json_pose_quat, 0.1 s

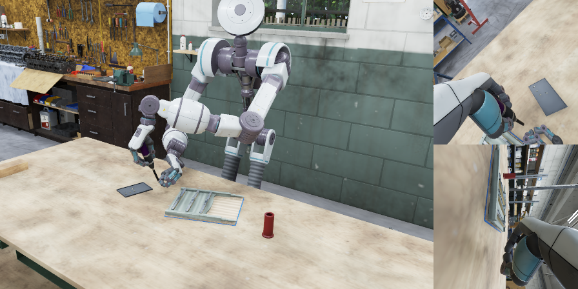R 664 -55 807, 82 -15 -55, 30 93 20, 0, tips 24 47 133, 27 70 135, 9 55 89. L 750 -60 968, -40 11 -91, -89 19 41, 23, tips 21 -30 153, 34 -72 154, 8 -75 154. Base. Camera 1921 1086 1608, -79 -52 -33, -56 83 3
{"right": {"position": [0.664, -0.055, 0.807], "rotation": [0.474, 0.184, 0.861, 0.013], "gripper": 0.000, "thumb": [0.024, 0.047, 0.133], "index": [0.027, 0.070, 0.135], "middle": [0.009, 0.055, 0.089]}, "left": {"position": [0.750, -0.060, 0.968], "rotation": [0.124, 0.612, -0.762, -0.170], "gripper": 0.023, "thumb": [0.021, -0.030, 0.153], "index": [0.034, -0.072, 0.154], "middle": [0.008, -0.075, 0.154]}, "base": [0.000, 0.000, 0.000]}

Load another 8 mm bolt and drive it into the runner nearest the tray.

{"right": {"position": [0.659, -0.068, 0.813], "rotation": [0.446, 0.255, 0.858, 0.011], "thumb": [0.024, 0.044, 0.133], "index": [0.027, 0.073, 0.136], "middle": [0.009, 0.055, 0.091]}, "left": {"position": [0.752, -0.026, 0.983], "rotation": [0.103, 0.617, -0.767, -0.141], "gripper": 0.008, "thumb": [0.025, -0.067, 0.140], "index": [0.030, -0.055, 0.147], "middle": [0.007, -0.057, 0.145]}}
